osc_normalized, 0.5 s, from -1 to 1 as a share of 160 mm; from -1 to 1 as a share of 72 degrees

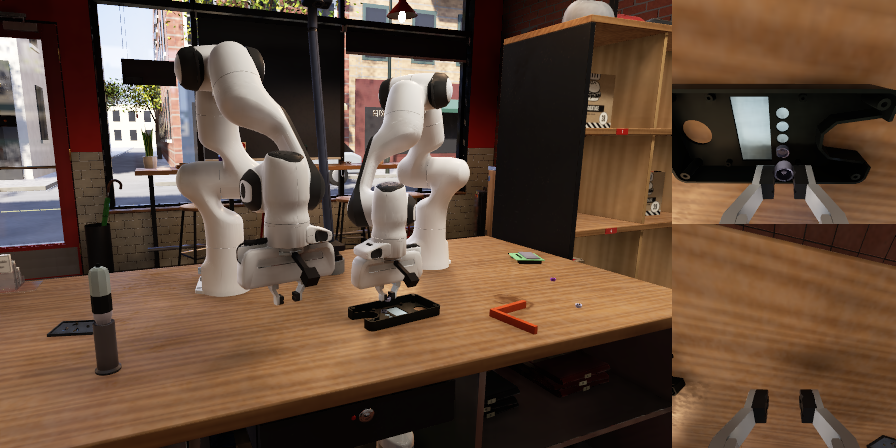R 571 -310 140, -1 -1 -100, 18 -98 1, 26. L 430 -7 57, -1 0 -100, 13 -99 0, 15. Camera 1410 -542 451, -91 36 -18, 37 93 0

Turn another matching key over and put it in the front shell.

[-0.001, -0.002, 0.000, 0.000, 0.000, 0.000, 0.34, 0.001, -0.001, -0.051, 0.000, 0.000, 0.000, 0.76]
